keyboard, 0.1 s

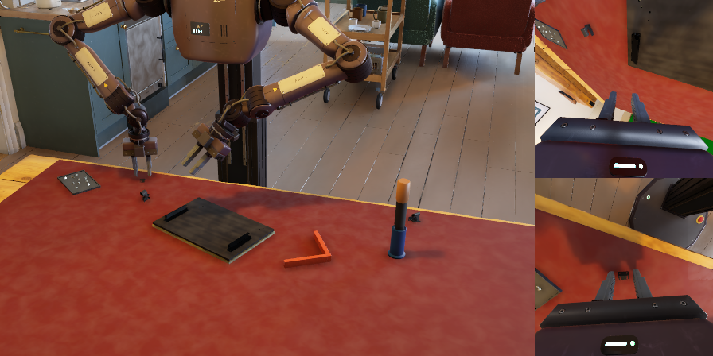R -430 977 1930, 0 100 0, 99 0 11, 32. L -231 822 1658, -67 71 -21, 63 39 -67, 27. Base. Camera 1007, 0 46 89, 100 1 0

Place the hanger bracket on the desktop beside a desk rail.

R> f1
